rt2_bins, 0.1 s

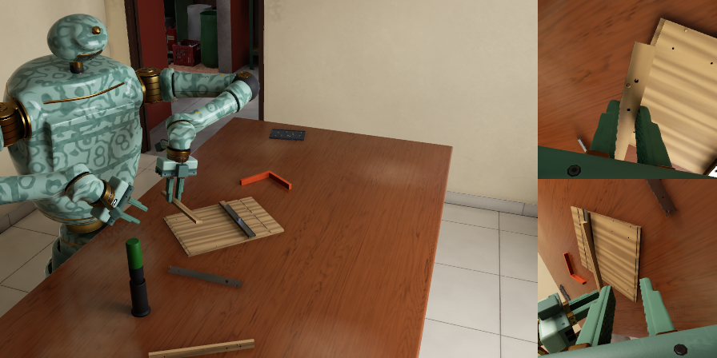R 452 -70 178, 1 72 -70, 0 -70 -72, 28. L 367 107 126, 0 -21 -98, 22 95 -20, 18. Base. Camera 1594 -774 937, -62 65 -45, 72 69 1

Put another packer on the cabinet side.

0 130 122 127 110 128 128 191 125 138 125 138 127 122 255 128 128 128
